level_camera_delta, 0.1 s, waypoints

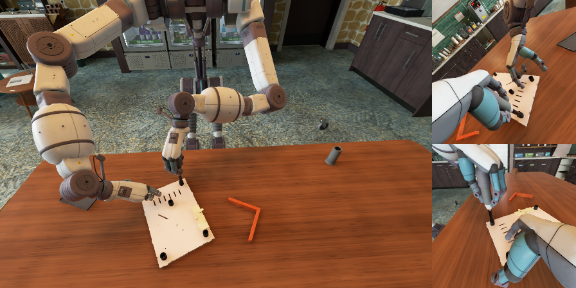R -299 679 450, 1 85 52, 97 12 -22, 60, tips 21 3 153, 22 113 155, 9 54 93. L -161 597 511, 8 100 3, 22 -5 97, 18, tips 22 -38 152, 34 -80 154, 8 -74 155. Base. Camera 1487, -1 68 73, 100 2 0

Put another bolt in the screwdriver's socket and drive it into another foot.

R500500499500500500501t500500500i500501500m500500499 L500504500500501499484t505468487i496523491m500505498 B500500500
